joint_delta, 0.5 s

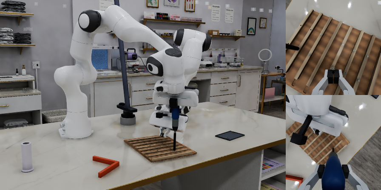R joints 19 17 4 113 21 57 -121, 577 -89 214, -23 27 -94, 76 65 0, 34. L joints 18 38 19 133 -31 -20 -188, 458 -65 62, 19 -54 -82, -94 -33 0, 2. Camera 1574 -923 509, -82 54 -17, 55 84 1

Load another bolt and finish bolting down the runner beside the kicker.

R501501500503498495501466 L547550473448521490498502
